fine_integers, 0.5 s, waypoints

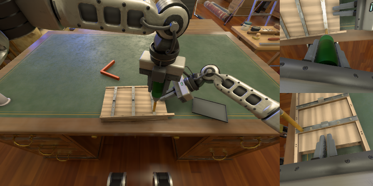R 442 -103 44, -3 77 -64, 100 4 1, 5. L 374 -59 176, 1 -1 -100, -31 -95 0, 37. Base. Head 0 50. Camera 117 0 464, 64 0 -77, 0 -100 0
44242,-10286,4428,-16596,-17399,-7839,534,37359,-5900,17637,30991,-4922,172,3734,0,0,0,-17,8723

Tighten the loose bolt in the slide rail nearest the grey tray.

44141,-10317,4107,-16635,-17445,-7764,766,38901,-5785,20142,31021,-4933,158,0,0,3,1,-6,8723
